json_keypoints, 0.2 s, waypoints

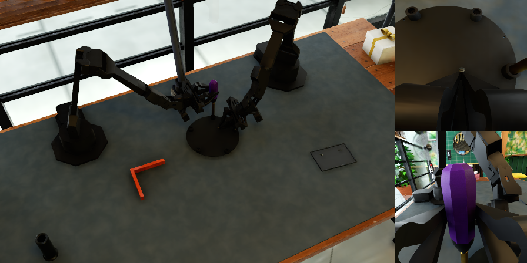R 166 62 160, 2 99 -11, 100 -2 0, 30. L 236 65 21, -14 -60 -79, -97 23 0, 2. Camera 1222 -504 1310, -59 28 -76, 43 90 0
{"right": {"points": [164.1, -56.8, 173.6, 141.4, 62.9, 160.3, 191.0, 62.0, 160.4]}, "left": {"points": [253.0, 137.6, 115.6, 225.6, 67.8, 21.3, 246.7, 62.8, 21.4]}}

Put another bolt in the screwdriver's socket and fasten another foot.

{"right": {"points": [164.1, -56.8, 173.3, 146.4, 62.8, 160.0, 186.0, 62.1, 160.1]}, "left": {"points": [253.0, 137.6, 115.6, 226.4, 67.6, 21.3, 245.9, 63.0, 21.4]}}
